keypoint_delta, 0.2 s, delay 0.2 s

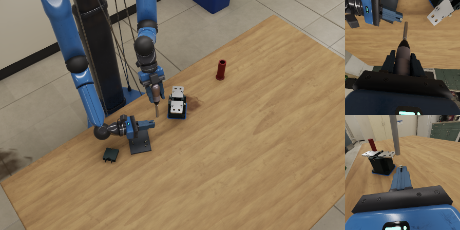R -102 1272 862, 96 13 26, 27 -10 -96, 3. L -72 1088 870, 19 89 -42, 91 0 41, 39. Base. Camera 1359, -1 81 58, 100 1 0

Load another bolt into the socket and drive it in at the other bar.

R515496515503491493500495501 L500499501465500483534500514
